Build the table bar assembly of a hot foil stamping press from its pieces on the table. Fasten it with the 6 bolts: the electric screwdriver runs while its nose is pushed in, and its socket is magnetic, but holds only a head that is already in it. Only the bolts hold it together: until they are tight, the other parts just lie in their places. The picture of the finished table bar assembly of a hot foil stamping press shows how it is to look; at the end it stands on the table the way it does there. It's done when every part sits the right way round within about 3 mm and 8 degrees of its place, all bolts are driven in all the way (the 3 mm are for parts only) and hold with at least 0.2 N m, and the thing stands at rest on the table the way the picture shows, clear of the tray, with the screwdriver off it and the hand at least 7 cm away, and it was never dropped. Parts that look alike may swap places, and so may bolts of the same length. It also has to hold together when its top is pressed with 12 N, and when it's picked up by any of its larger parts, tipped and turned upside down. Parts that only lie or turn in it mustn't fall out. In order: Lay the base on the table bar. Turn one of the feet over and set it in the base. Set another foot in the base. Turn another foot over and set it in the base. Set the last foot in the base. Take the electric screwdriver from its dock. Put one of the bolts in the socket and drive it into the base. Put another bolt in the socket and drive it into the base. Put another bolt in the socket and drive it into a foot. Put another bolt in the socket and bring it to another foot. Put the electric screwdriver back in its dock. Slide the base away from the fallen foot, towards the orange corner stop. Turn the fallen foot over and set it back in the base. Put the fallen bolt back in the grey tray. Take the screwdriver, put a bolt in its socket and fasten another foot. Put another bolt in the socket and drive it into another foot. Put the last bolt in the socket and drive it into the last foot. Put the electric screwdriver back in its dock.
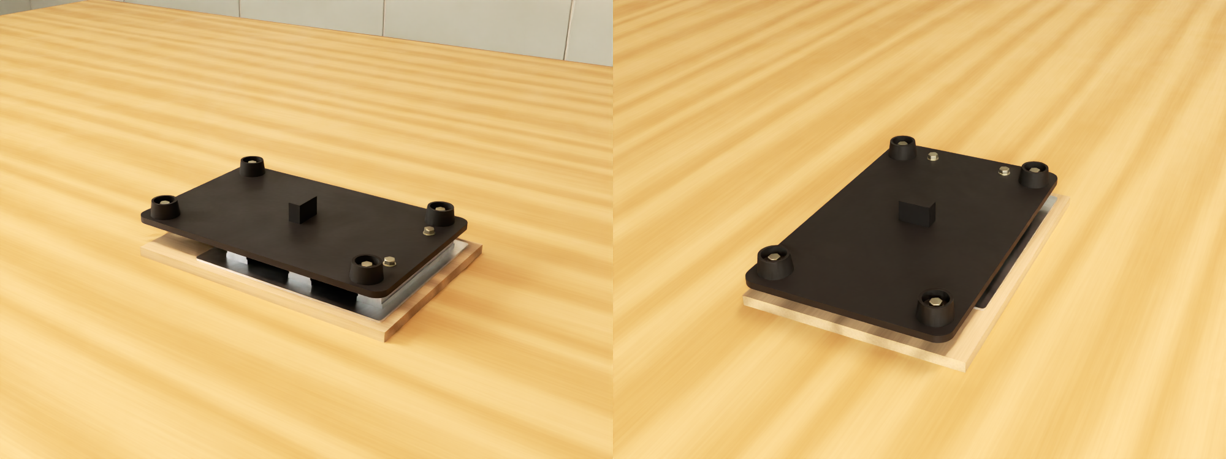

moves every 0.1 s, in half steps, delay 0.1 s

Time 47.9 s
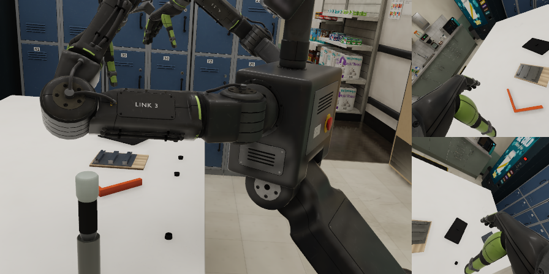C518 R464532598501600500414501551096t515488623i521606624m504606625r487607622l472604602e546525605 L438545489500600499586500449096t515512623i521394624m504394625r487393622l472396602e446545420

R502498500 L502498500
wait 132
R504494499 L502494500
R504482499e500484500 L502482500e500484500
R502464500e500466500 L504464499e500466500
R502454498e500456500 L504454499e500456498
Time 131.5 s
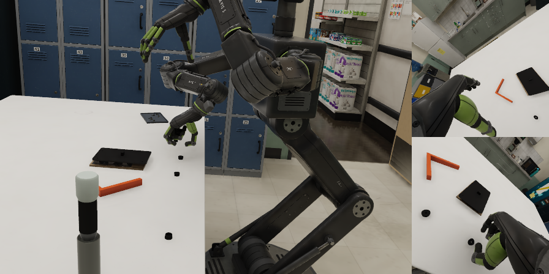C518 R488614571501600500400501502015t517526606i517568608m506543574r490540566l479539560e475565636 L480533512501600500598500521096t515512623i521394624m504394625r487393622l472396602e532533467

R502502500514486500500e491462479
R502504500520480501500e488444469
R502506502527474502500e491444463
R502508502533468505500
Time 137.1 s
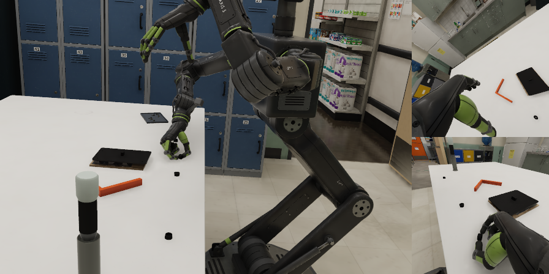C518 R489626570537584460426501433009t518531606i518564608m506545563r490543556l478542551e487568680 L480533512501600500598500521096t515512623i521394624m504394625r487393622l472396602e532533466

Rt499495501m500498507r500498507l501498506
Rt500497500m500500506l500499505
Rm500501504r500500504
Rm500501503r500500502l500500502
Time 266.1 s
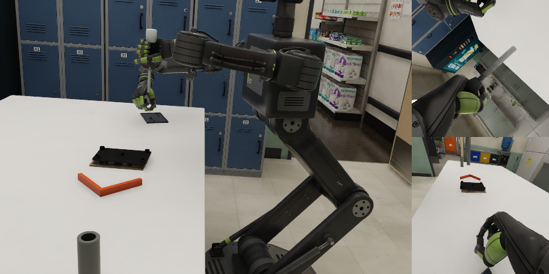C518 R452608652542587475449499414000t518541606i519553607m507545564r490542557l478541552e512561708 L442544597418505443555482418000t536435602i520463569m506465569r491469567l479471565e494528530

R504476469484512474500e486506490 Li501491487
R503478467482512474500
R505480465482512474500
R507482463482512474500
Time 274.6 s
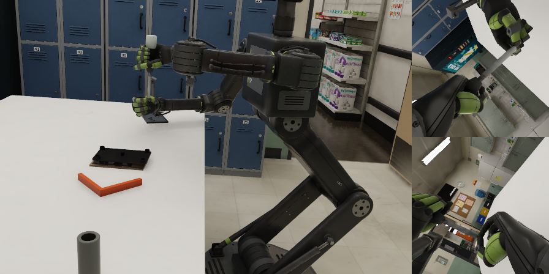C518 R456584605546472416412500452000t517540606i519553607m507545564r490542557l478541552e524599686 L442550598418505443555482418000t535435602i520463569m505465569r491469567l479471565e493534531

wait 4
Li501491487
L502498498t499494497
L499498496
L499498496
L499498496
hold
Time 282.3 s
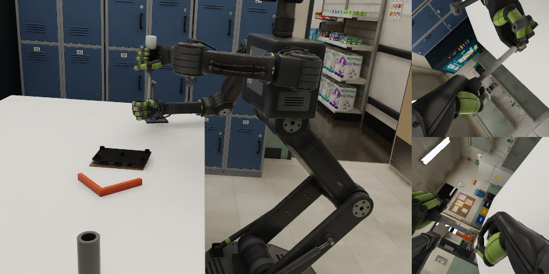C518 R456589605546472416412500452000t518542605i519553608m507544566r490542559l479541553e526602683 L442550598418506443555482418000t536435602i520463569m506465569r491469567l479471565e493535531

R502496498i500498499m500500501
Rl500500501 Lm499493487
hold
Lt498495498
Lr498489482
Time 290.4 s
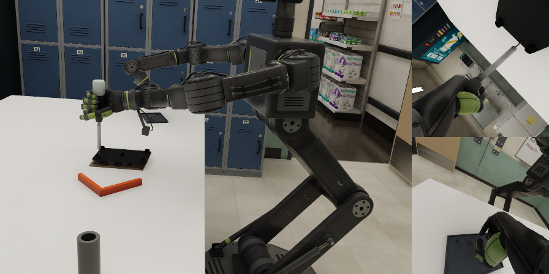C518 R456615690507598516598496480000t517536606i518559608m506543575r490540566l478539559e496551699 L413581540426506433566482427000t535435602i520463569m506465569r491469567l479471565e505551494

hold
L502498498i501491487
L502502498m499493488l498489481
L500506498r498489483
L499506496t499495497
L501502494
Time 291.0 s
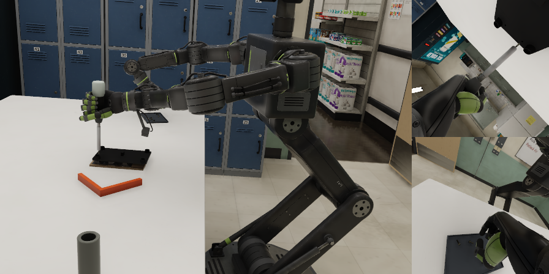C518 R456615690507598516598496480000t517536606i518559608m506543575r490540566l478539559e496551699 L412582540426506433566482427000t535435602i520463569m505465569r491469567l479471565e505552495

L503502495
L504502497
hold
hold
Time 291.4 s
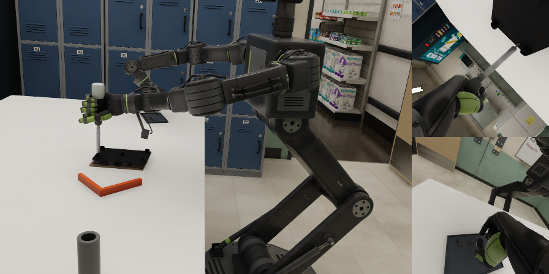C518 R456615690507598516598496480000t517536606i518559608m506543575r490540566l478539559e496551699 L412583539426506433566482427000t536435602i520463569m505465569r491469567l479471565e505553494

hold
Lm500493487
Lt498495497r499489483
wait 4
L500498500m501493487
L500500502
L502500500
hold
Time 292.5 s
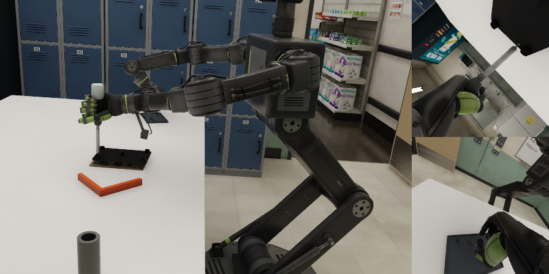C518 R456615690507598516598496480000t517536606i518559608m506543575r490540566l478539559e496551699 L412584539426506433566482427000t535435602i520463569m506465569r491469567l479471565e505553495

L504500497r500489483
L506500497
Ll499488481
L506500501500500500500i502491487m500493488
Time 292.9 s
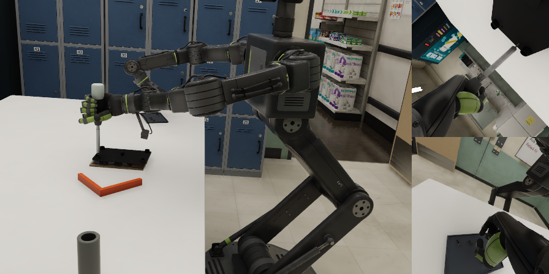C518 R456615690507598516598496480000t517536606i518559608m506543575r490540566l478539559e496551699 L412584539426506433566482427000t535435602i520463569m506465569r491469567l479471565e505553495

L505500503
L501498504
L498496500
L498494498r499489483
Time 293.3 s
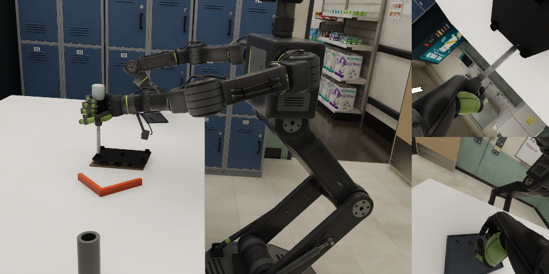C518 R455615690508598516598496480000t517536606i518559608m506543575r490540566l478539559e496551699 L412584540426506432566482427000t535435602i520463569m506465569r491469567l479471565e505553495

L499494496
L501496494
L505498493m499493488
L507500495
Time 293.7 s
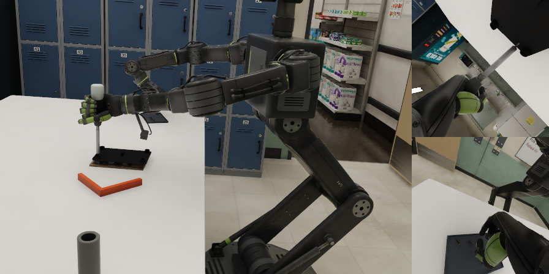C518 R456615690507598516598496480000t517536606i518559608m506543575r490540566l478539559e496551699 L412584539426506433566482427000t535435602i520463569m506465569r491469567l479471565e505553495

L506500499r498489483
L506500501
L502498502
L500498500l498489481
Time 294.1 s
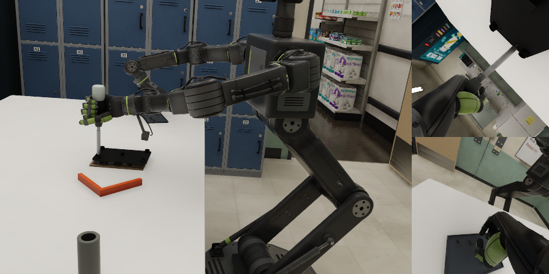C518 R456615690508598516598496480000t517536606i518559608m506543575r490540566l478539559e496551699 L412585539426506432566483427000t535435602i520463569m505465569r491469566l479471565e505554495

L500500498
hold
hold
Lm500493487
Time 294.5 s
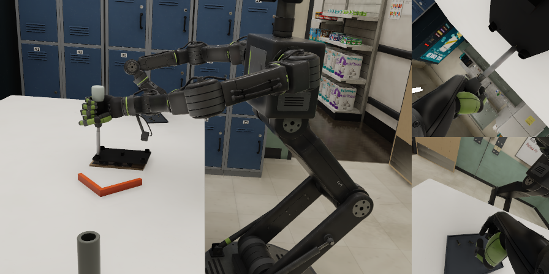C518 R456615690507598516598496480000t517536606i518559608m506543575r490540566l478539559e496551699 L412585539426506433566482427000t535435602i520463569m505465569r491469566l479471565e505554495

hold
hold
Le548646513
Lr499489483
L504506485
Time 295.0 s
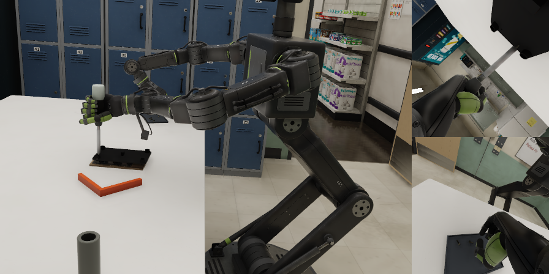C518 R455615690507598516598496480000t517536606i518559608m506543575r490540566l478539559e496550699 L412585540426506433565482426000t535435602i520463569m505465569r491469566l479471565e510570496

L505506491498498502500m501493488
L503506495l499488481
L501508496i501491488
L501508496496500501500
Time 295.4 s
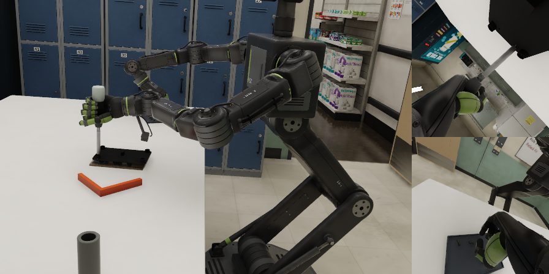C518 R456615690507598516598496480000t517536606i518559608m506543575r490540566l478539559e496550699 L412586540427506432566483427000t535435602i520463569m506465569r491469566l479471565e512573497

L503508495
hold
L501508494m500492488
L501510494
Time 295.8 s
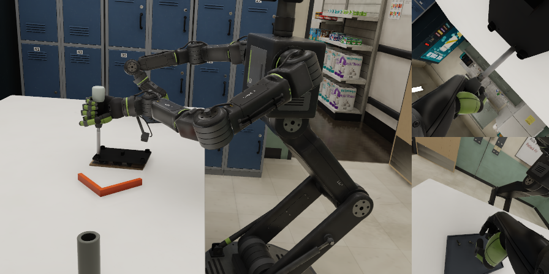C518 R456615690507598516598496480000t517536606i518559608m506543575r490540566l478539559e496550699 L412586540427506432566483427000t535435602i520463569m506465569r491469566l479471565e512573497

hold
hold
hold
L503508493
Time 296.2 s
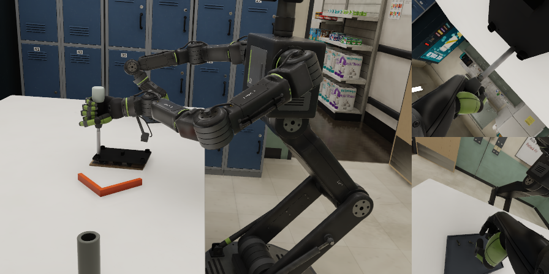C518 R456615690507598516598496480000t517536606i518559608m506543575r490540566l478539559e495550699 L412586540427506432566483427000t535435602i520463569m506465569r491469566l479471565e512573497

Lm499492488l498489481
hold
L503510493
hold
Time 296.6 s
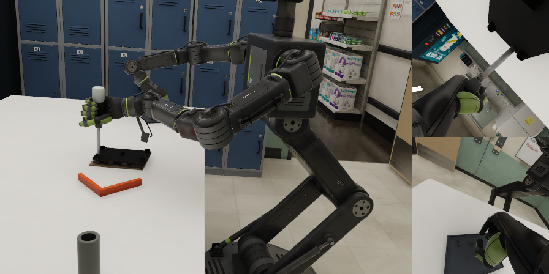C518 R456615690507598516598496480000t517536606i518559608m506543575r490540566l478539559e495550699 L412586540427506432566483427000t535435602i520463569m505465569r491469566l479471565e512574497

Lr500489483
hold
hold
Lm500492488
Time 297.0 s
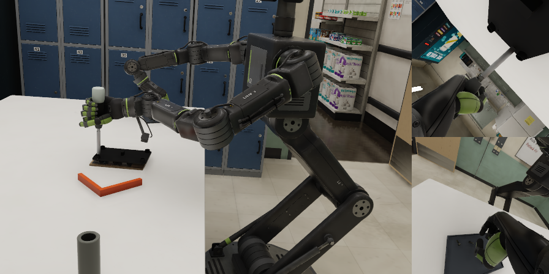C518 R456615690507598516598496480000t517536606i518559608m506543575r490540566l478539559e495550699 L412587540427506432566483427000t535435602i520463569m505465569r491469566l479471565e512574497

L501510494r499489483
hold
Li502491488
hold
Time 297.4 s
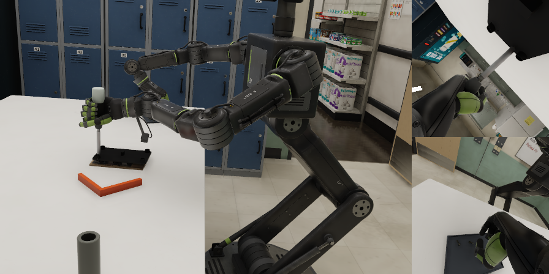C518 R456615690507598516598496480000t517536606i518559608m506543575r490540566l478539559e495550699 L412587540427506432566483427000t535435602i520463569m505465569r491469566l479471565e512574497

Ll499488481
hold
hold
hold
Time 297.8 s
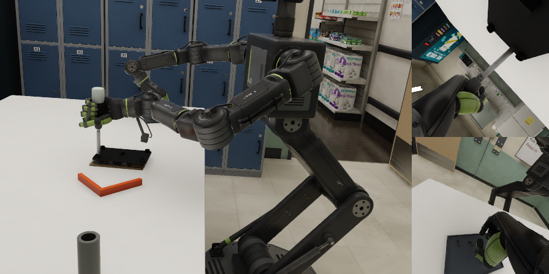C518 R456615690507598516598496480000t517536606i518559608m506543575r490540566l478539559e495550699 L412587540427506432566483427000t535435602i520463569m505465569r491469566l479471565e512574497

L503510493m501492489
Lt499496498
hold
hold
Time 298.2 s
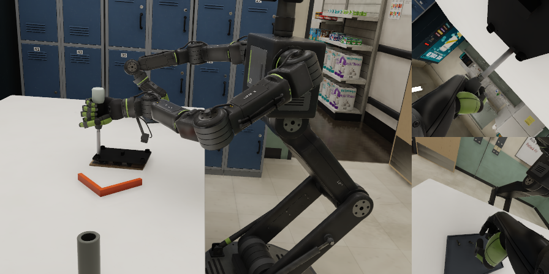C518 R456615690507598516598496480000t517536606i518559608m506543575r490540566l478539559e495550699 L412587540427506432566483427000t536435602i520463569m506464569r491469566l479471565e512574497

hold
Lm500492489r498489483
Lt498495497i501491487
L503510495
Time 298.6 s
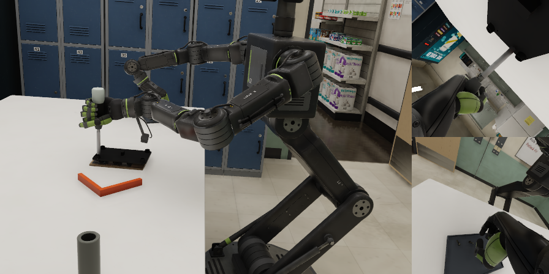C518 R456615690507598516598496480000t517536606i518559608m506543575r490540566l478539559e495550699 L412587540427506432566483427000t536435602i520463569m506464569r491469566l479471565e512574497

hold
Lm499493488l498489482
hold
Lr499489483
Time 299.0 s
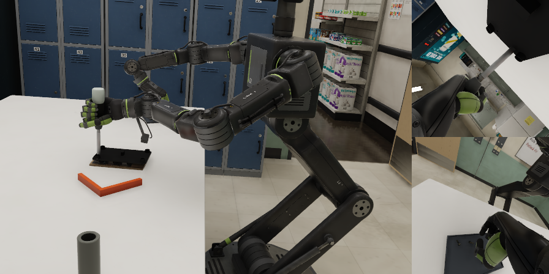C518 R456615690507598516598496480000t517536606i518559608m506543575r490540566l478539559e495550699 L412587540427506432566483427000t535435602i520463569m505464569r491469566l479471565e512574497

hold
hold
L503510493
hold
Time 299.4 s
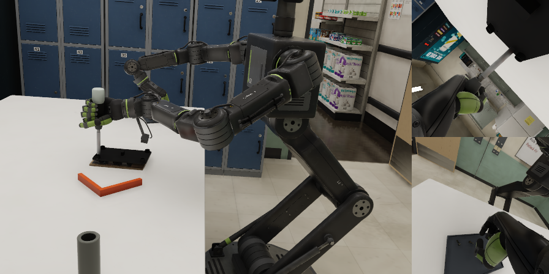C518 R456615690507598516598496480000t517536606i518559608m506543575r490540566l478539559e495550699 L412587540427506432566483427000t535435602i520463569m505464569r491469566l479471565e512574497

Lm500493488l499488482
hold
Li502491487
hold
